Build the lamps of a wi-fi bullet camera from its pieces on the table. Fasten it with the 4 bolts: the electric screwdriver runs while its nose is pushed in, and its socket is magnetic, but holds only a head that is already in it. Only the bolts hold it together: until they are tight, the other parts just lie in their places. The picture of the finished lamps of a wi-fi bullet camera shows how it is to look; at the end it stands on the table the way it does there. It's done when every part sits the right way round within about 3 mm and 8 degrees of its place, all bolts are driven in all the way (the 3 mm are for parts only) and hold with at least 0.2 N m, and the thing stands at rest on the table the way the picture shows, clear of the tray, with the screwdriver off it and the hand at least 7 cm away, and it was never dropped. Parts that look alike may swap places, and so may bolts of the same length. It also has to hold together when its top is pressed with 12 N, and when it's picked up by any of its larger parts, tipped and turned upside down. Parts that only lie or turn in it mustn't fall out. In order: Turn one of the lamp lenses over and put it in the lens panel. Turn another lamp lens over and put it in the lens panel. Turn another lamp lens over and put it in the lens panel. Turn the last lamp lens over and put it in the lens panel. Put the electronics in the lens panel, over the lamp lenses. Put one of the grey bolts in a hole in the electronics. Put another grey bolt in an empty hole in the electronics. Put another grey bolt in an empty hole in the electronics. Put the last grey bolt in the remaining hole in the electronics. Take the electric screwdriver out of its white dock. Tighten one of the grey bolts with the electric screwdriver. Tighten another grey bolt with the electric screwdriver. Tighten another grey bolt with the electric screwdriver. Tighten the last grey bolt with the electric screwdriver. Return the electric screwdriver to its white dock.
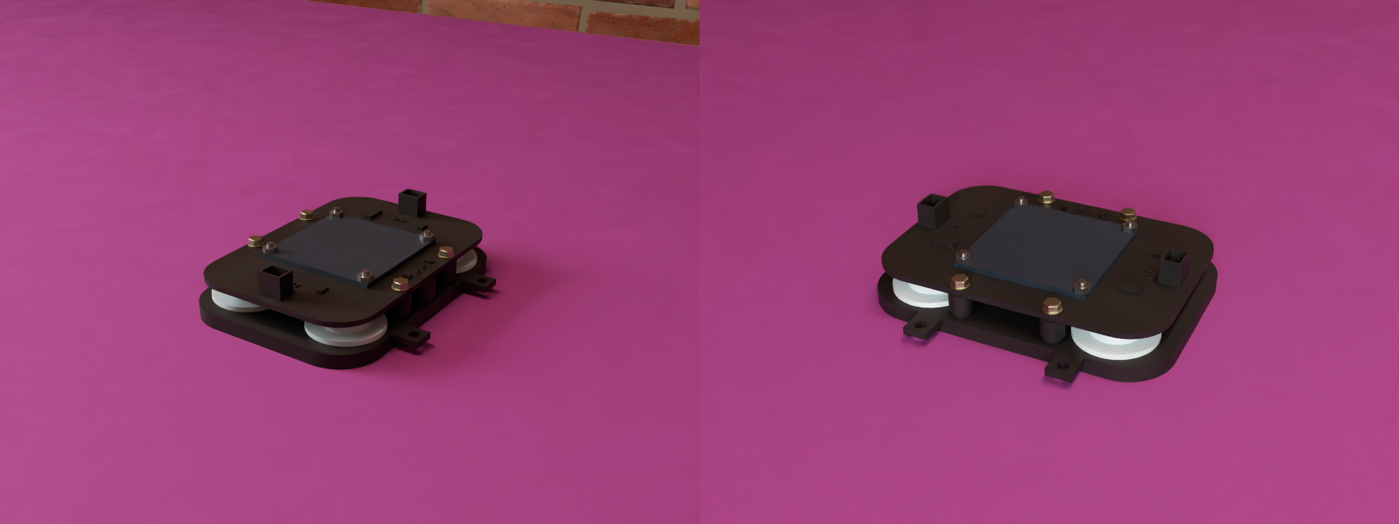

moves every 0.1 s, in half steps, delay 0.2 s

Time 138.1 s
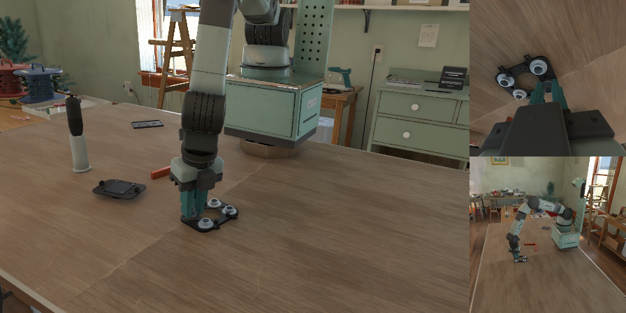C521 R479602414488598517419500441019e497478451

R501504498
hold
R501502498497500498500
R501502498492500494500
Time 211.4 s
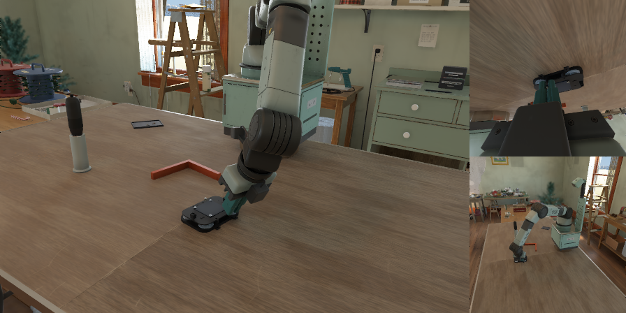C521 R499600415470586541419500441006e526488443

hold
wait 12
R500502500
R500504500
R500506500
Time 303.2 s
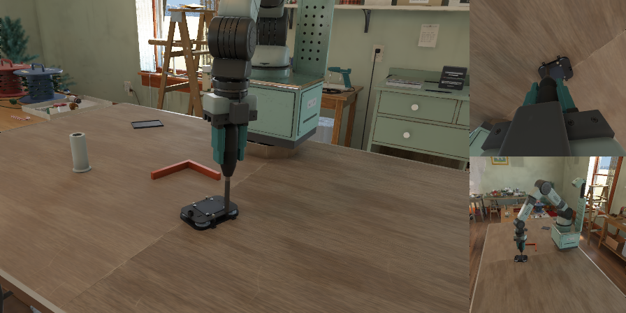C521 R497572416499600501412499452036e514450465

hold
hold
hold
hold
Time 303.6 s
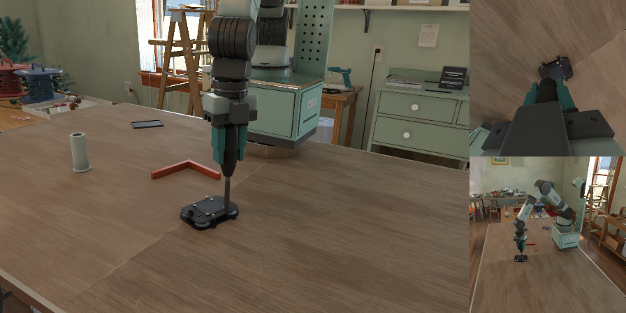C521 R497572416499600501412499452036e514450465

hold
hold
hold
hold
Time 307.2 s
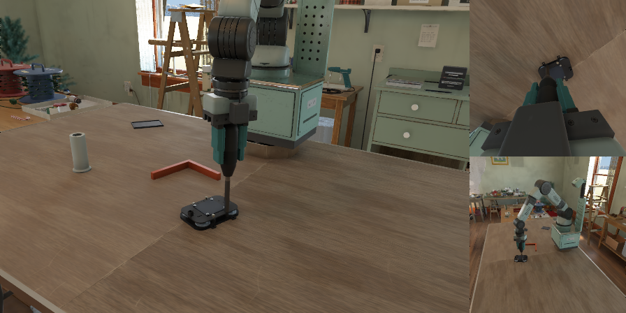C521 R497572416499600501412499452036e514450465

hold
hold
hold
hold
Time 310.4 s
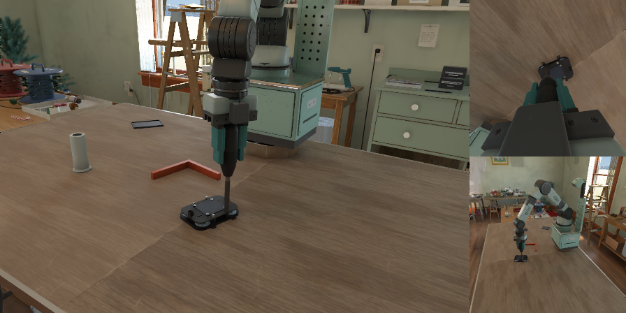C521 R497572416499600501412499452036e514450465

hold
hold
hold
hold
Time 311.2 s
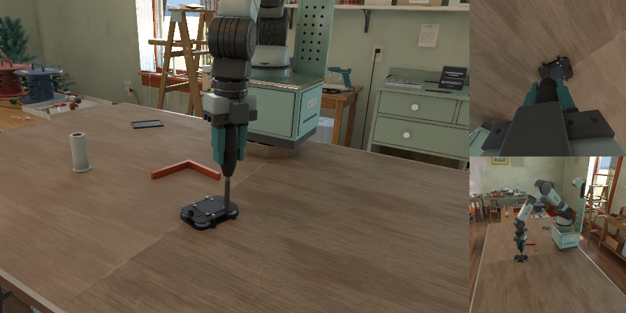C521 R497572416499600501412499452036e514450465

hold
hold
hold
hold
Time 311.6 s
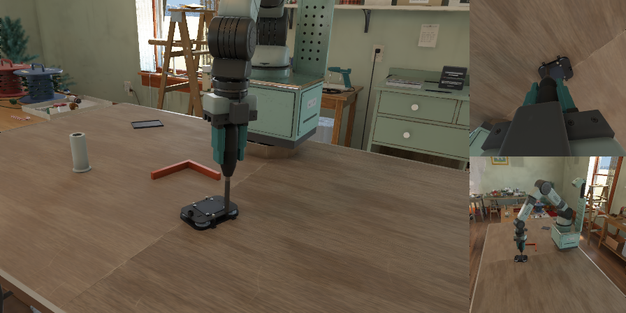C521 R497572416499600501412499452036e514450465

hold
hold
hold
hold
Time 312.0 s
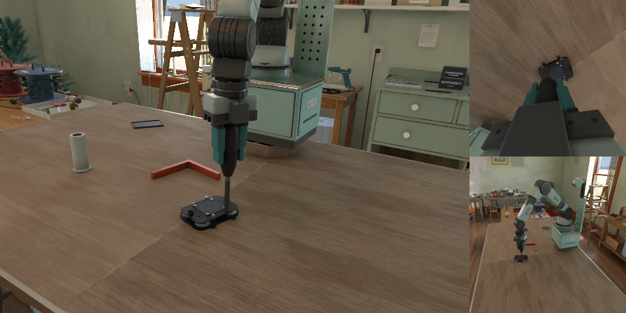C521 R497572416499600501412499452036e514450465

hold
hold
hold
hold
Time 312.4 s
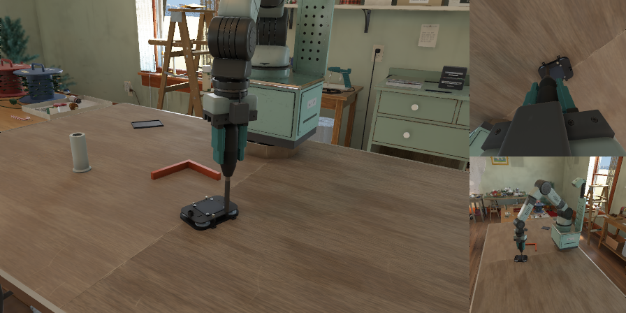C521 R497572416499600501412499452036e514450465

hold
hold
hold
hold
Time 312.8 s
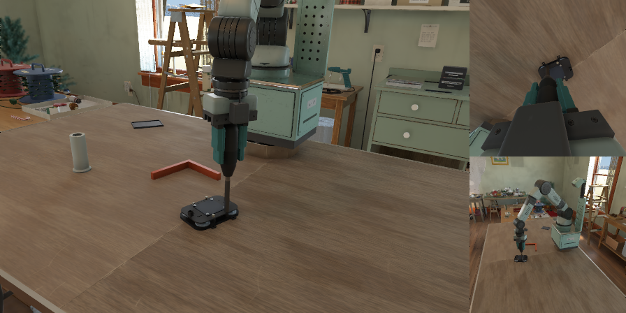C521 R497572416499600501412499452036e514450465

hold
hold
hold
hold
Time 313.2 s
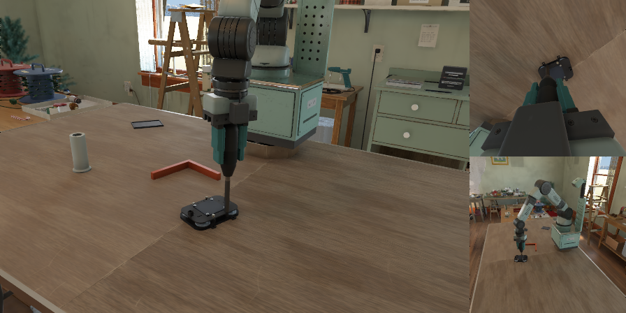C521 R497572416499600501412499452036e514450465

hold
hold
hold
hold
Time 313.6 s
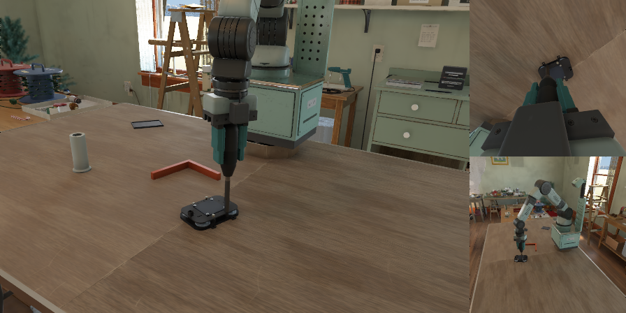C521 R497572416499600501412499452036e514450465

hold
hold
hold
hold
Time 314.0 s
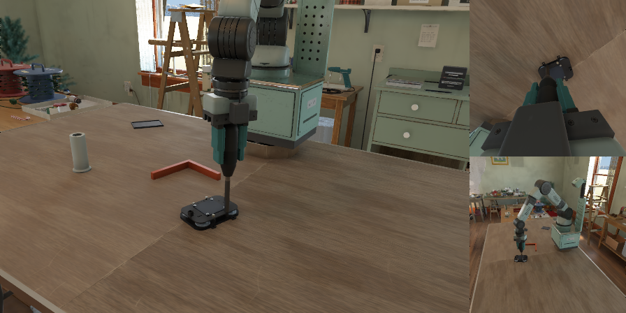C521 R497572416499600501412499452036e514450465

hold
hold
hold
hold
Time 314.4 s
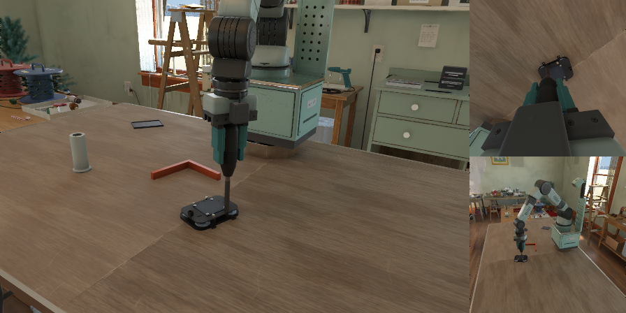C521 R497572416499600501412499452036e514450465

hold
hold
hold
hold
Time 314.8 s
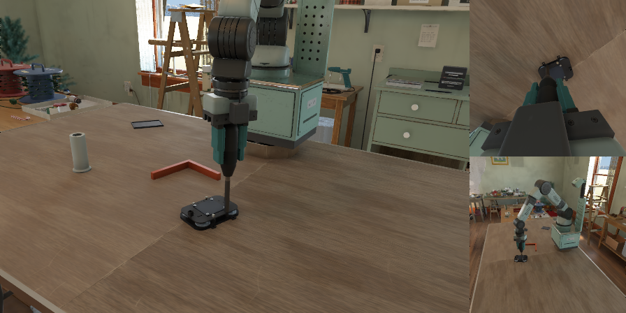C521 R497572416499600501412499452036e514450465

hold
hold
hold
hold
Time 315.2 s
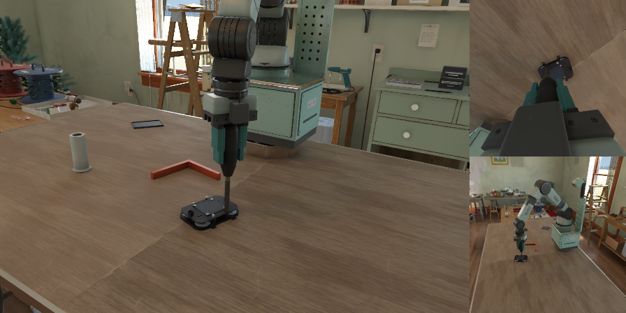C521 R497572416499600501412499452036e514450465

hold
hold
hold
R500504500
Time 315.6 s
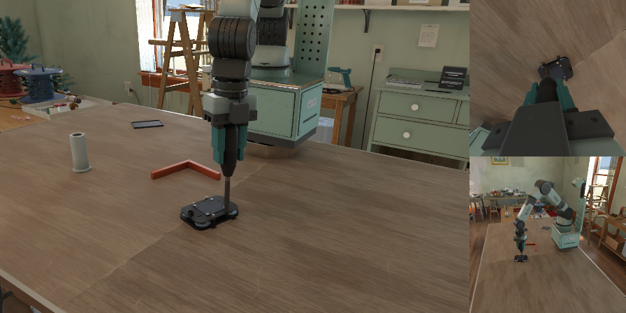C521 R497572416499600501412499452036e514450465

R499506502
R499508502
R499510502
R501512503
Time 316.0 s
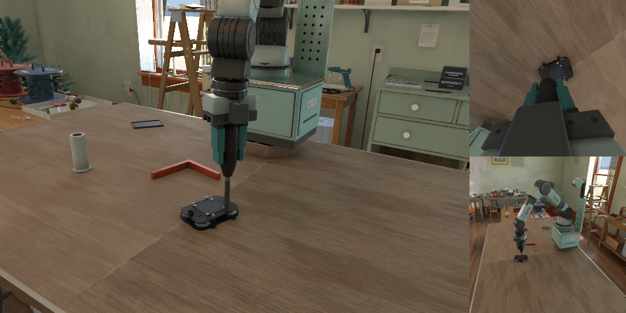C521 R497572416499600501412500452036e513450465

R501514503
R501518506
R501524506
R501526506
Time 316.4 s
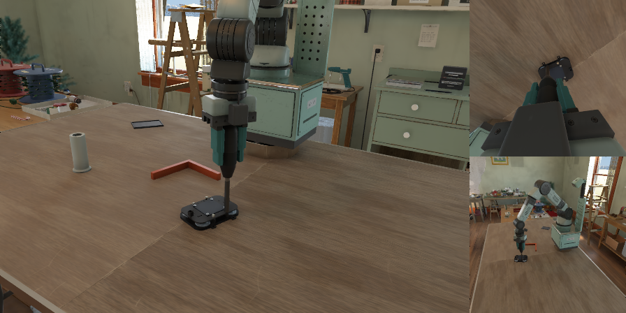C521 R497572416500600501412500452036e513450465

hold
hold
hold
hold
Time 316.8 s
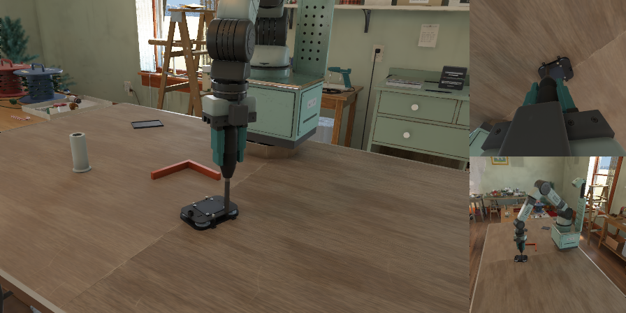C521 R497573416500600500412500452036e513450465

hold
hold
hold
hold
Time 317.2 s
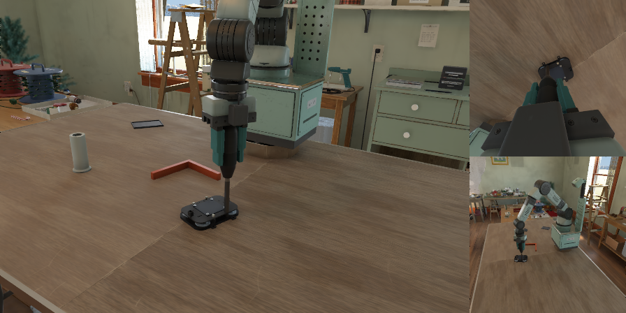C521 R497573416500600500412500452036e513450465

hold
hold
hold
hold
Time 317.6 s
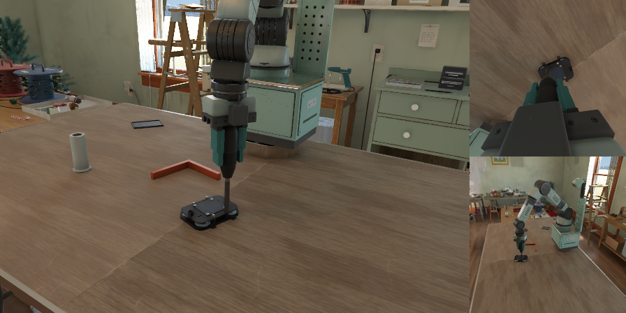C521 R497573416500600500412500452036e513450465

hold
hold
hold
hold
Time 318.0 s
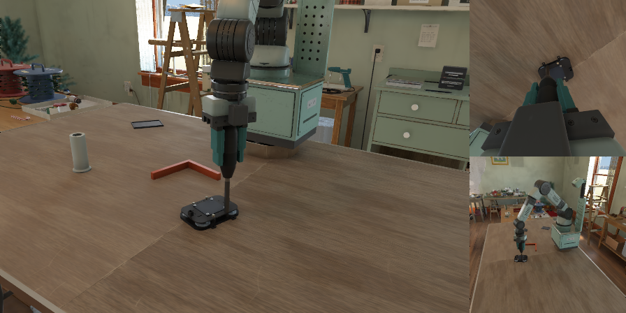C521 R497573416500600500412500452036e513450465

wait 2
R502518504
R502504501
R496496499501500496500
R487494498503500488500
R478498497504500479500
R472500496506500473500
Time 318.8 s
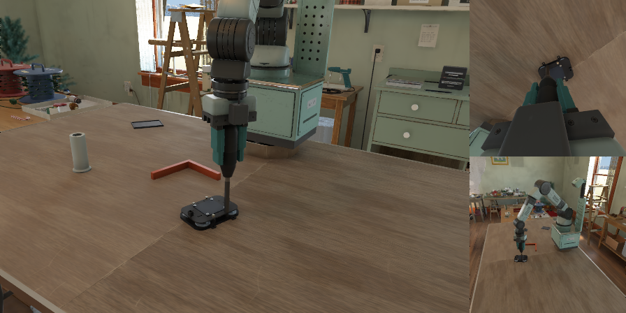C521 R496572416502600501412502452036e509450465

R468502493506500470500
R464504493507500468500
R467506492506500473500
R473506494504500476500
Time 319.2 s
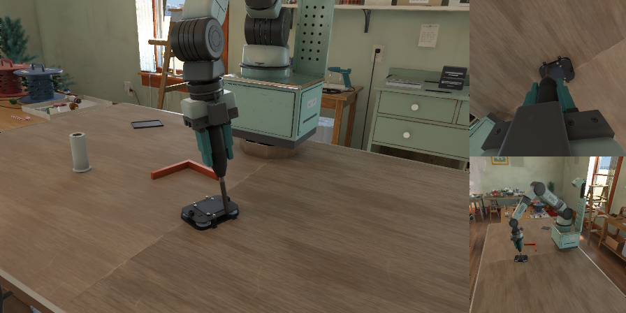C521 R490572415526596506416525453036e493457465

R481502497504500483500
R489494498
R497490498500500500500
R501486498499500504500
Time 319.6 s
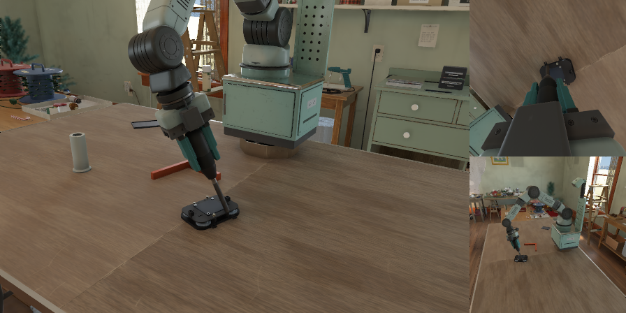C521 R486573414538592508420537454036e485463465

R506484499497500512500
R512480496496500521500
R516482494494502527500
R519484493493500532500
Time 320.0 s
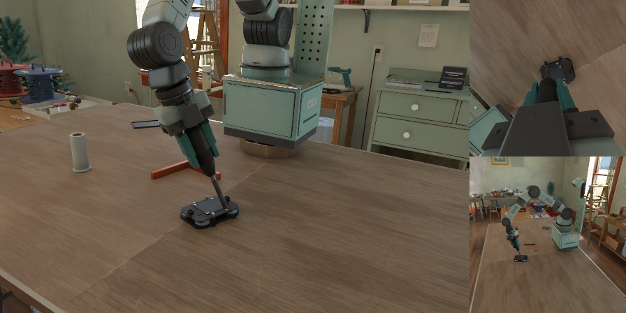C521 R487570413530595506417530453036e490458466

R521488494495500533500
R521490494494500530500
R518494495495500526500
R511498498496498517500
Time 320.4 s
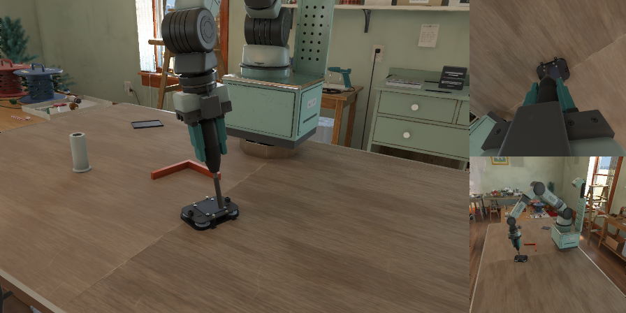C521 R490568412511599503413511453035e504451466

R506500499499498509500
R501500498499500504500
hold
hold
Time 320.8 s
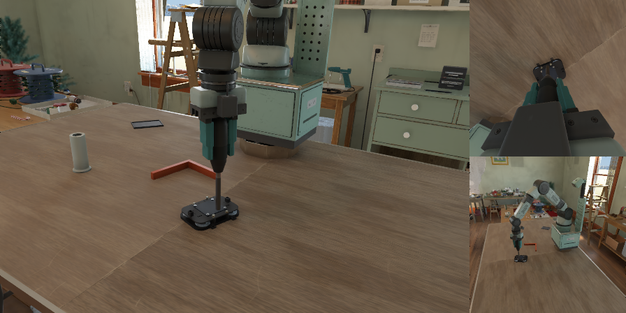C521 R492568412500600501412500452036e510450465

hold
hold
hold
hold
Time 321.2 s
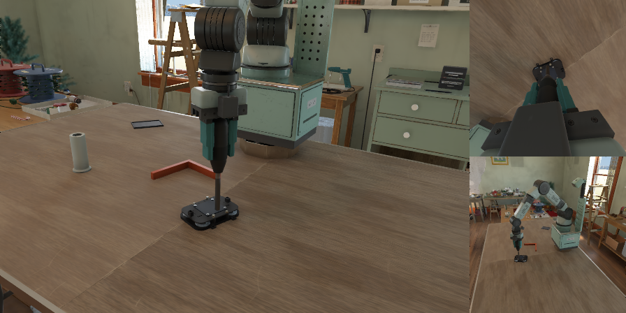C521 R492568412500600501412500452036e510450465

hold
hold
hold
hold
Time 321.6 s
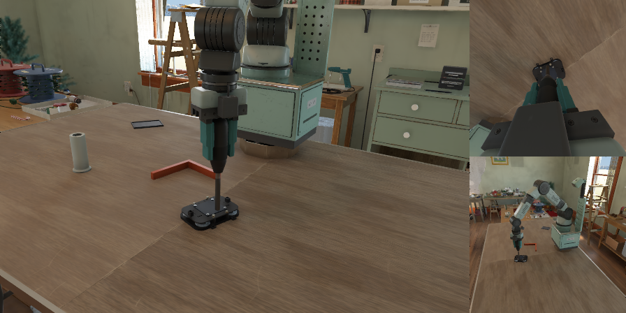C521 R492568412500600501412500452036e510450465

hold
hold
hold
hold
